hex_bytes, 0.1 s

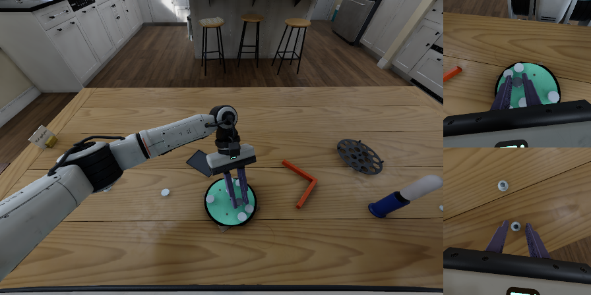R 709 515 84, 13 97 22, 87 0 -50, 42. L 55 501 206, 20 82 -53, -94 0 -35, 26. Base. Head 0 50. Camera 545, 0 77 64, 100 0 0

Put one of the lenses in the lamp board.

800800800800800800ABB7F4801811800800800D00800800800800800
